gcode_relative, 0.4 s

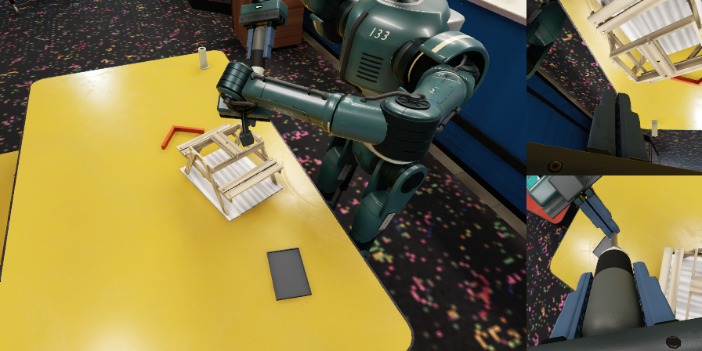R 375 -55 490, 36 61 -70, 65 -71 -28, 36. L 440 53 381, -29 -50 -82, 86 -50 0, 2. Base. Camera 667 712 885, -26 -66 -70, -93 37 0

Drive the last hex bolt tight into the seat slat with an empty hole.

T1 G91 G1 X-0.5 Y0.2 Z-0.1 A7.6 B20.2 C-20.5 S0.0
T2 G91 G1 X-2.1 Y-1.4 Z-1.7 A0.0 B0.0 C0.0 S0.3
